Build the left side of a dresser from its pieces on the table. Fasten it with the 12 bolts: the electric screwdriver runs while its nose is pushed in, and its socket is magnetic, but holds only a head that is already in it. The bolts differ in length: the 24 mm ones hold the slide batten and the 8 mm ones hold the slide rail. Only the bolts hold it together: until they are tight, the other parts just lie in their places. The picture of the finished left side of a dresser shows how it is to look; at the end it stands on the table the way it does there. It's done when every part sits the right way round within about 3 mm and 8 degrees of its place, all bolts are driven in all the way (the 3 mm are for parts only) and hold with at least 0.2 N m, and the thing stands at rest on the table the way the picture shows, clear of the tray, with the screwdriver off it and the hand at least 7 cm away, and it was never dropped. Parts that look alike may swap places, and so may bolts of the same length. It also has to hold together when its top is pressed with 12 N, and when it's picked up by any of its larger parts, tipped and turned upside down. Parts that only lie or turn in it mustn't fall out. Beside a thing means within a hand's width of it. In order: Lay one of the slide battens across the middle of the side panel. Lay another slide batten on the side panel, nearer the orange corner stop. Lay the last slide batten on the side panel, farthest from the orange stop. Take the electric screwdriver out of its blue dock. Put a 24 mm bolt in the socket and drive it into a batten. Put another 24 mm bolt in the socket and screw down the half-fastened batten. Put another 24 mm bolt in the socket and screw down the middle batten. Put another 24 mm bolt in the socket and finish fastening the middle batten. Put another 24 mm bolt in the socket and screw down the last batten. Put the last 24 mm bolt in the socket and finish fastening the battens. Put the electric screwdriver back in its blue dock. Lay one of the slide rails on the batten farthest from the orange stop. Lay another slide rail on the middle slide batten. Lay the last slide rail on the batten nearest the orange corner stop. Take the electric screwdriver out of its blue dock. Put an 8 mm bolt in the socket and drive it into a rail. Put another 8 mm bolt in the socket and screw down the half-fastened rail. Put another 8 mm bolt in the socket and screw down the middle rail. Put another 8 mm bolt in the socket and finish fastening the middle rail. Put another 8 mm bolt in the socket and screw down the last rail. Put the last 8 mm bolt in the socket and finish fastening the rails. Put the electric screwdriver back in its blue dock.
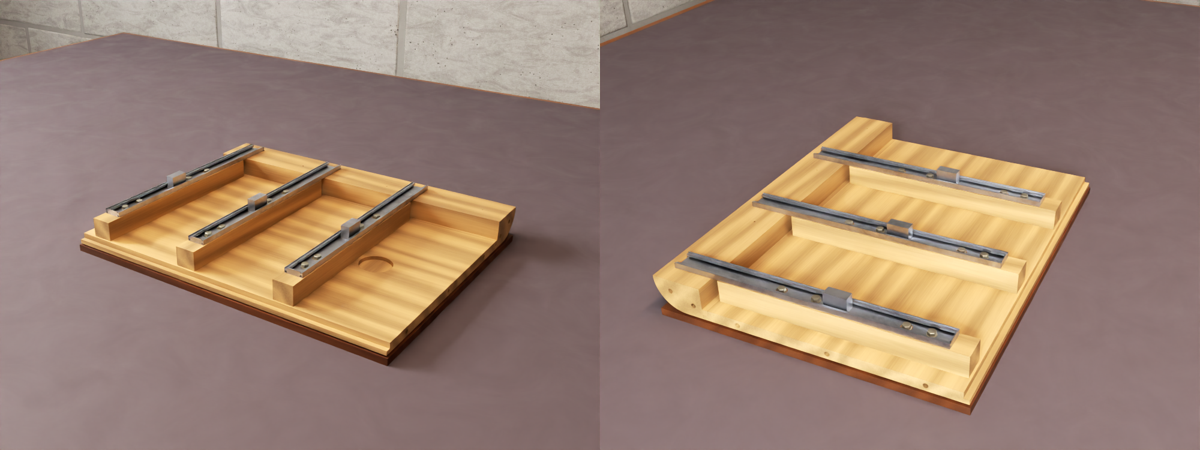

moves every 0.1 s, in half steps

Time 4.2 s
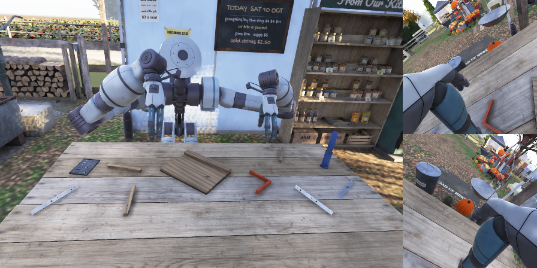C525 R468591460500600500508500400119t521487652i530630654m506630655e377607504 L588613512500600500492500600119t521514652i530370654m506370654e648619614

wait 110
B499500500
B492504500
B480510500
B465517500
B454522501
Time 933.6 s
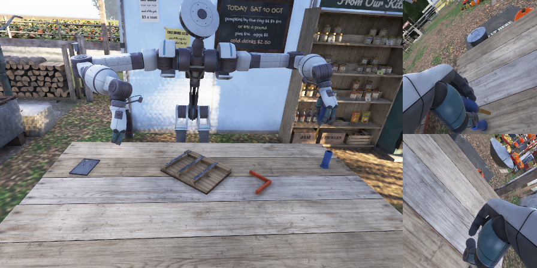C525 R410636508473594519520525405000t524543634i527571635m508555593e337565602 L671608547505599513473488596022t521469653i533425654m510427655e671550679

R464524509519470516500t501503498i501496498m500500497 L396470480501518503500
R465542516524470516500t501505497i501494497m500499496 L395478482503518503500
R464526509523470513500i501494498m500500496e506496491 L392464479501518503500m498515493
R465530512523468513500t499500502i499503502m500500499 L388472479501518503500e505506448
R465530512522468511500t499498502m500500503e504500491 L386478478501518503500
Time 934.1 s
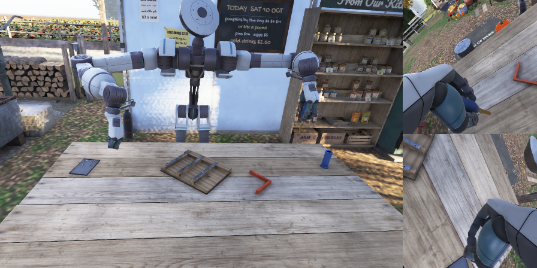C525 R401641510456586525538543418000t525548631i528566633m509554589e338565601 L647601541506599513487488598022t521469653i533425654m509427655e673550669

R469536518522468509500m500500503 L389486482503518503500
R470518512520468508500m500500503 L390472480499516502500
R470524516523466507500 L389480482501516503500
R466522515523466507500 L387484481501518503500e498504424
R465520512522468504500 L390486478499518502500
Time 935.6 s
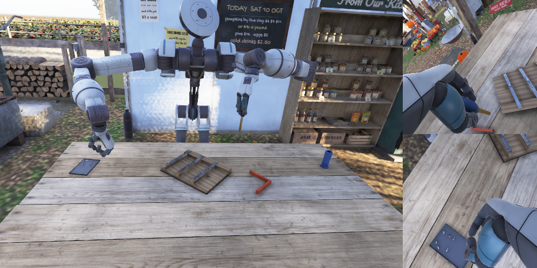C525 R375657518431572511572568513000t524546633i527571636m509554593e340568596 L559593526511599509535488593022t521469653i533426654m508427655e661555603

R477522508521468491500 L392496485500518500500e443498406
R476518506520466488500 L390496484497516501500
R478516506518466488500 L392498485497516501500
R479520509519468486500 L394506486500518500500e433502415
R481516505519468486500 L393504481498518499500
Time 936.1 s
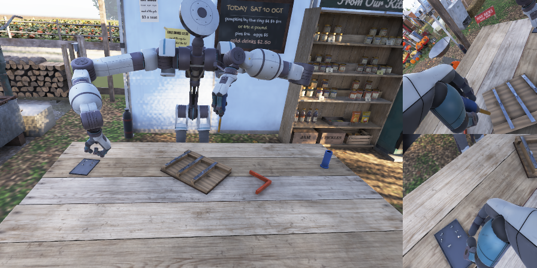C525 R369662520437577504570555545000t524546633i527571636m509554593e342569595 L532593521512599507549487586022t521469653i533426654m508427655e645556579

R479514504517468483500 L392504481496518500500
R480514507516468483500 L392508481497518501500e421504428
R482514508516470481500 L395512482497516501500
R484514509516470481500 L397514483496516500500
R484516507514470480500 L396520486496518500500e418508441
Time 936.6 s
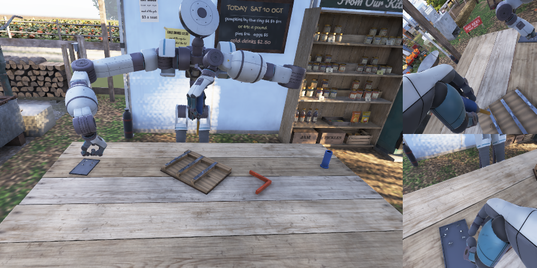C525 R365666521450586500561535571000t524546633i527571636m509554593e342571594 L504596516514599503562489578022t521469653i533426654m508427654e624557560

R484516507515470478500 L394520486498518499500
R484516507513470477500 L394518486498516499500
R487512506512470475500 L392516485496516500500t500475493
R489512506512470475500 L391514487496518500500e409504459
R491510505512472475500 L392512485497518501500
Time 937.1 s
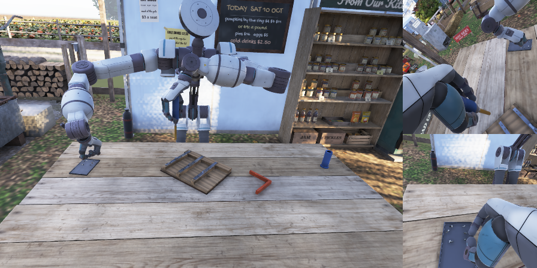C525 R362670523470595500544514589000t524546633i527571636m509554593e343573593 L477601511516599499573489568022t521469653i533426654m508427654e600559547

R491510505510472474500 L394510486497516501500
R493512508508474473500 L408516487497514501500e419508476
R493512508508474473500 L425512489496512500500
R493516506507478477500 L447506492497508501500
R497526503507484483500 L467504497497506501500
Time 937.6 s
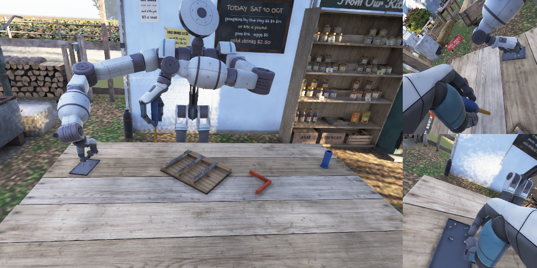C525 R361674524492600504524498597000t524546633i527571636m509554593e344574592 L454604508516599496580489559022t521469653i533426654m508427654e581560540

R497528501504490491500 L484500498
R501528498 L494498498499502502500
R503518499
L502498501
hold
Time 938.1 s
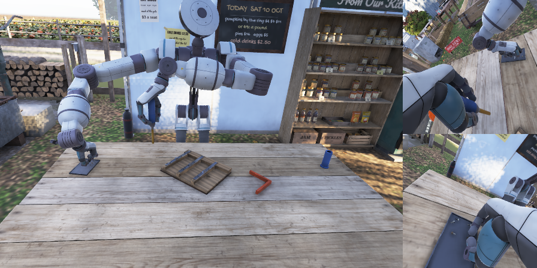C525 R362679524496600506519495598000t524546633i527571636m509554593e346577590 L452604507515599495581490557022t521469653i533426654m508427654e579561540

hold
hold
hold
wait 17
Li498513495
hold
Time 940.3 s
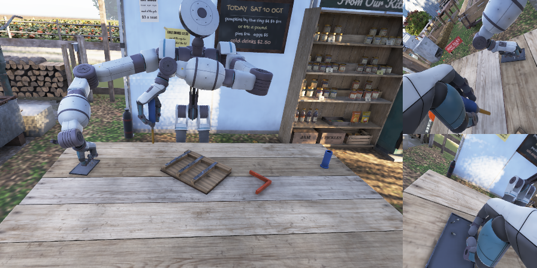C525 R362679524496600505519495598000t524546633i527571636m509554593e345577590 L452604508515599495581490557022t521469653i533426654m508427654e579561540

hold
hold
hold
hold
Lt501475493
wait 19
Lt502475493
hold
hold
hold
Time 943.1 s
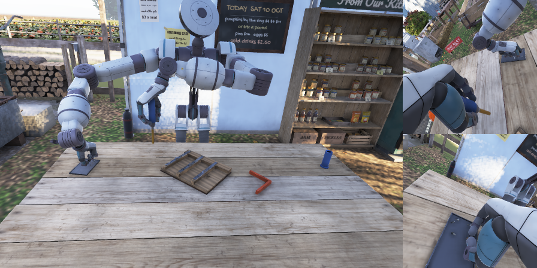C525 R362679524496600505519495598000t524546633i527571636m509554593e345577590 L452604508515599495581490557022t521469653i534426654m508427654e579561540

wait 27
R490506503e498494499
R478512506 Li498513495
R468516509
R465518512
R470518510
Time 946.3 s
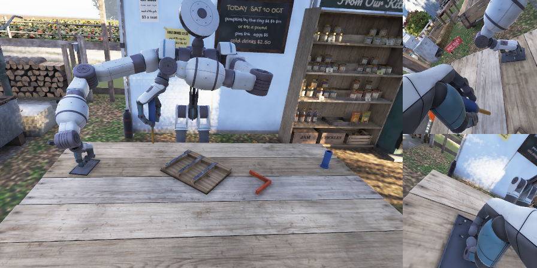C525 R356683526496600505519495598000t524546633i527571636m509554593e345577591 L452604508515599495581491557022t521469653i534426654m508427654e579561540

R479516504
R492514499
R498512499
R500508500
hold
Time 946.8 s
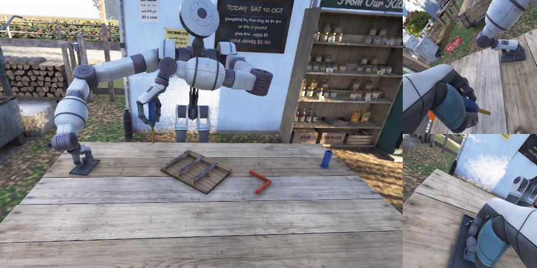C525 R353685526496600505519495598000t524546633i527571635m509554593e345578591 L452604508515599495581491558022t521469653i534426654m508427654e579561540

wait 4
Rt500499501i500501501
hold
R499502502
hold
hold
Li497513495
Rt500500501
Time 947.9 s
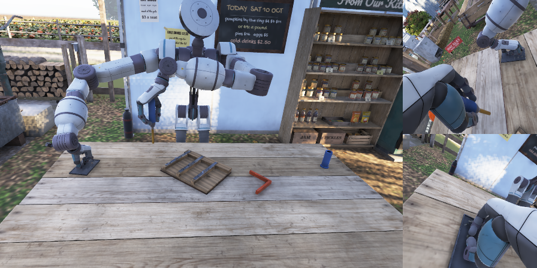C525 R353685526496600505519496598000t524546633i527571635m509554593e345578591 L452604508515599495581491558022t521469653i534426654m508427654e579561540

Ri499501501
hold
Rt500503500i500497500
Rt500505500i501495500
R493504501
R482502502t500499500i500499500
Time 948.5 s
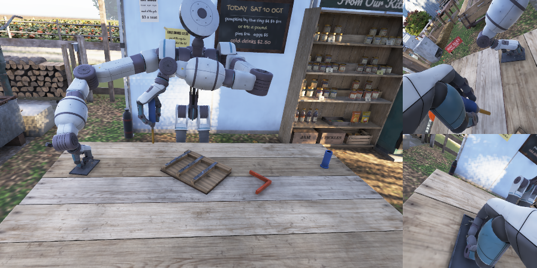C525 R353685526496600505519496598000t524550633i528567635m509554593e345578591 L452604508515599495581491557022t521469653i533426654m508427654e579561540

R475502503t500500499m500500499
R477502504i499500500
R484502502t500501500i500499500m500500498
R486502503
R490500503
